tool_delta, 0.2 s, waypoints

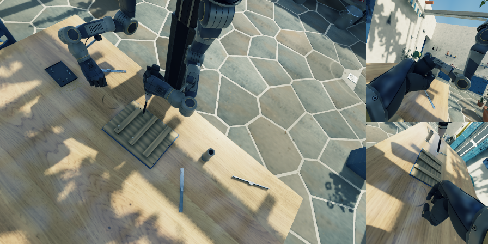R -273 814 566, -1 100 0, 69 0 -72, 2, tips 17 35 106, 18 59 108, 7 44 74, -10 40 66, -21 39 59. L -40 659 545, -41 31 86, 84 50 22, 0, tips 36 -63 103, 20 -36 70, 5 -34 70, -9 -30 66, -22 -29 64. Base. Camera 907, 15 89 42, 99 -17 0

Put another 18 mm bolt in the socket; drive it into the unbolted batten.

R500500500500500500499t500500499i500500500m500500500r500500500l500501499 L507493454514508486500t499498499i501492486m499490489r498489489l499489482 B500500500
